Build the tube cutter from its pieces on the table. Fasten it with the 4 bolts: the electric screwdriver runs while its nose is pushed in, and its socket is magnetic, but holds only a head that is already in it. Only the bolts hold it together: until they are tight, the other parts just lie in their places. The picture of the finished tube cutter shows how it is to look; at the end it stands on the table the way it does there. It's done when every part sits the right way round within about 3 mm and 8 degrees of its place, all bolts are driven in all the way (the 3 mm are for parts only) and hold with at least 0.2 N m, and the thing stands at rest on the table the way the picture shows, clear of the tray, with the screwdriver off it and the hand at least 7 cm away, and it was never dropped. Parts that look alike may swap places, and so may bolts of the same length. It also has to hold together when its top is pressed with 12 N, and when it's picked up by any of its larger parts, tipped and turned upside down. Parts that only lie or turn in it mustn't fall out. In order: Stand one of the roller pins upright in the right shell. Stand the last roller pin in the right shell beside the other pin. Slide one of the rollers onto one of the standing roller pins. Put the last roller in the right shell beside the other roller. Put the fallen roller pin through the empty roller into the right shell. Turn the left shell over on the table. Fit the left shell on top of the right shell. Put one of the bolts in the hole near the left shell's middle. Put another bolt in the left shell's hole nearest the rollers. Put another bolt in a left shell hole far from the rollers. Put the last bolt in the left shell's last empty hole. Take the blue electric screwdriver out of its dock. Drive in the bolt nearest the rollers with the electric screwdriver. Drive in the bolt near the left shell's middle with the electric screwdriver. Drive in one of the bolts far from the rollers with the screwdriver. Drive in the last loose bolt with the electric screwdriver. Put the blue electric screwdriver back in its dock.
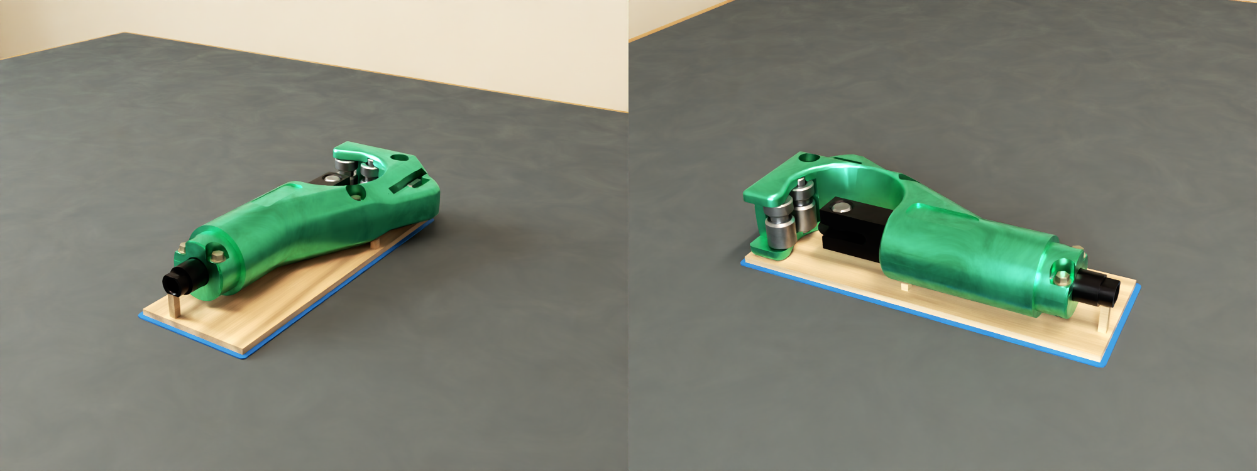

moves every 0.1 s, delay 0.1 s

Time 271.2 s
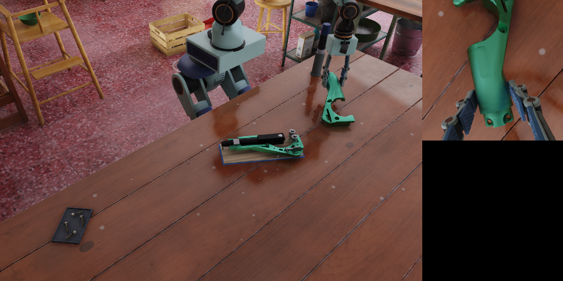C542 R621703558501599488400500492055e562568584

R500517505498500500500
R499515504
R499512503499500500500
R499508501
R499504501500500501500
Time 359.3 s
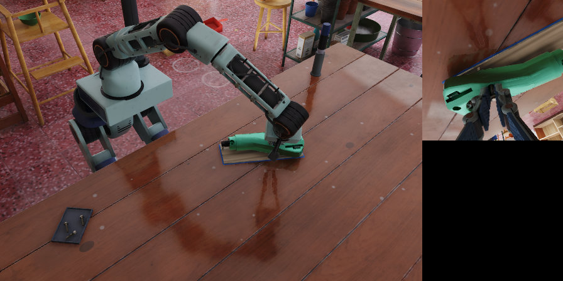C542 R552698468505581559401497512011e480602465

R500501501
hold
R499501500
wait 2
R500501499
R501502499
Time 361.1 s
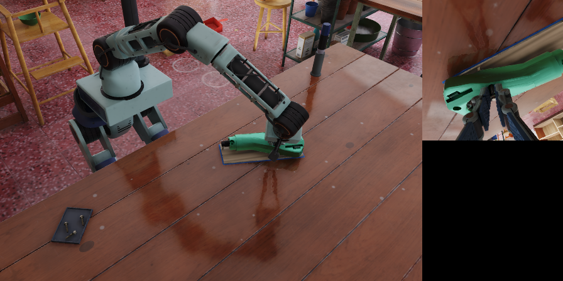C542 R552698468505581559401497512011e480602465

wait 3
R500499500
R500498501
R500496501
R500494501
R500494500
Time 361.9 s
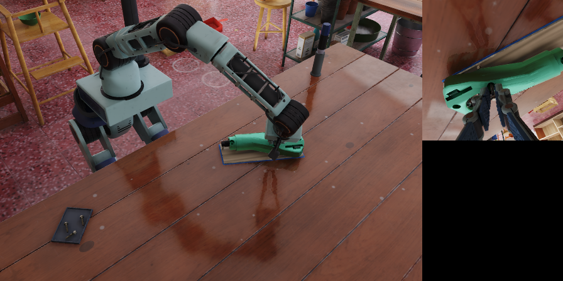C542 R552697468505581559401497512011e480601465

R500494500
R500496500
hold
hold
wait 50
R500502500499500499500
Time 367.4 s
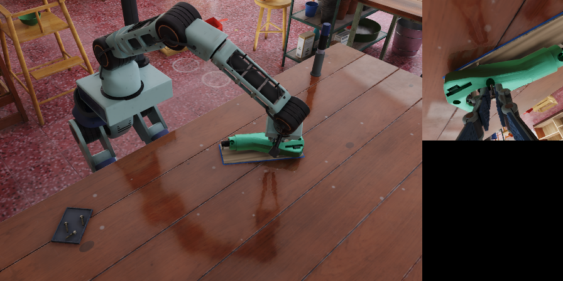C542 R552695468505581559401497512011e480600465

R500504500498500498500
R500504500
R500504499
R500505499
R500506499
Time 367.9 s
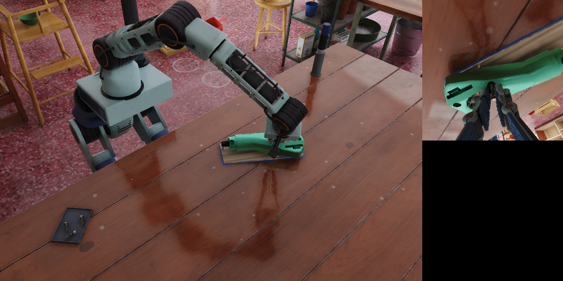C542 R552697468506582557401499512011e480600465

R500504500
R500503500
R500500500
hold
hold
hold
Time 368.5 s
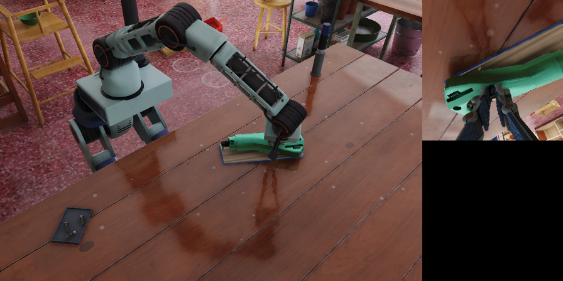C542 R552698468506582557401499512011e480600465

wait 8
R500500501
hold
hold
R499501501
R499501500
R500501499
hold
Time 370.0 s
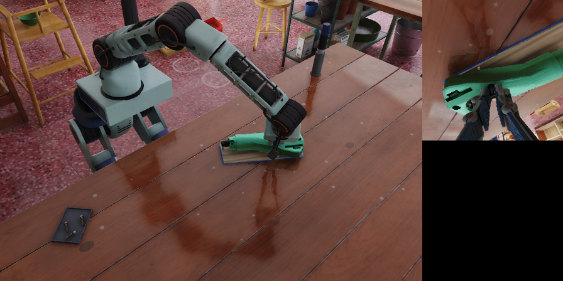C542 R552698468506582557401499512011e480600465

R501502499
hold
R501502500
hold
R500503501
R500503500
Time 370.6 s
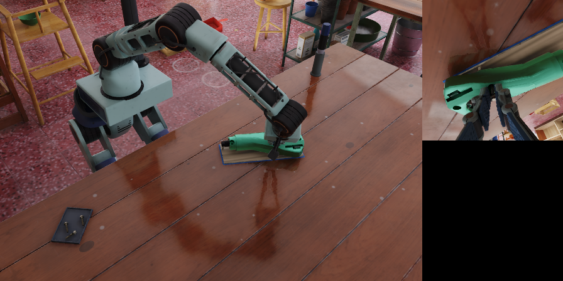C542 R552698468506582557401499512011e480600465

R500505500
R500506500
R500500500
hold
hold
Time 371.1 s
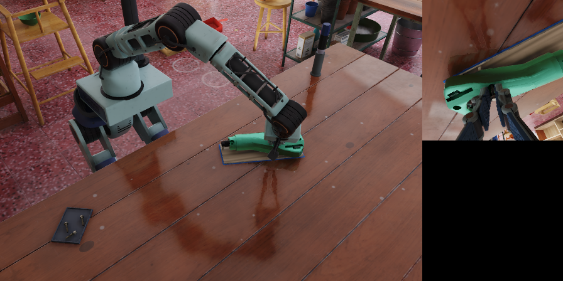C542 R552698468506582557401499512011e480600465

hold
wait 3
R500499500
R500497500
R500495500
R500494500
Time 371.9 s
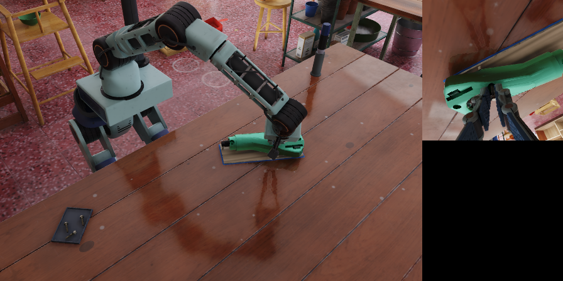C542 R552697468506582557401499512011e480600465

R500494500
R500494500
R500496500
R500498500
hold
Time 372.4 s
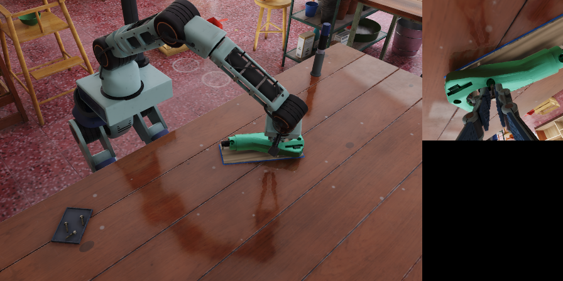C542 R552695468506582557401499512011e479598466

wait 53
R500501500
R499502500500500499500
R499504500500500498500
R500504500
R500505500
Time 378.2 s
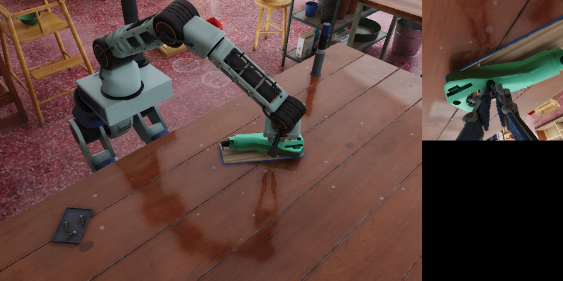C542 R552696468507582557401501512011e478598466

R501505500
R500504500
R500503500
R500503501
R500503500
